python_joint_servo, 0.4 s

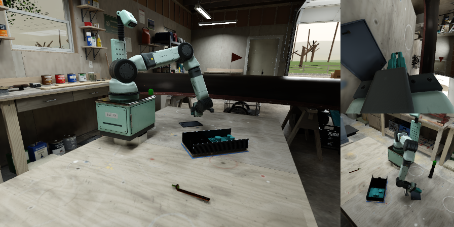R joints -56 69 -18 98 -83 -76 -69, 228 444 76, -54 69 -48, -25 41 88, 6. Camera 613 -800 418, -40 88 -26, 91 42 1
arm.servo_j([-0.980, 1.211, -0.311, 1.703, -1.447, -1.320, -1.210])
arm.gripper.move(0.006)

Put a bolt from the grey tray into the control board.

arm.servo_j([-0.997, 1.176, -0.310, 1.727, -1.469, -1.251, -0.754])
arm.gripper.move(0.000)
